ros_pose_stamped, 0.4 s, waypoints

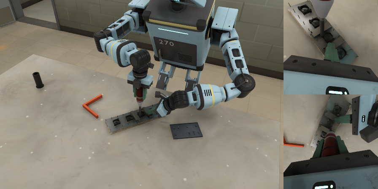R 538 -29 168, 1 -1 -100, -1 100 -1, 36. L 504 12 43, 1 -75 -67, -100 -1 -1, 0. Base. Camera 1352 357 921, -70 -32 -64, -42 91 0
right_pose: {position: {x: 0.5376, y: -0.0286, z: 0.1677}, orientation: {x: -0.006, y: 1.000, z: -0.003, w: 0.006}}
right_gripper: {position: 0.0362}
left_pose: {position: {x: 0.5037, y: 0.0122, z: 0.0430}, orientation: {x: 0.649, y: -0.642, z: 0.293, w: 0.285}}
left_gripper: {position: 0.0000}
base: {forward: 0.0000, left: 0.0000, turn_left: 0.000}

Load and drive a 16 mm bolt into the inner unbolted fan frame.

right_pose: {position: {x: 0.5379, y: -0.0293, z: 0.1739}, orientation: {x: -0.005, y: 1.000, z: -0.003, w: 0.003}}
right_gripper: {position: 0.0267}
left_pose: {position: {x: 0.5034, y: 0.0131, z: 0.0381}, orientation: {x: 0.651, y: -0.643, z: 0.288, w: 0.283}}
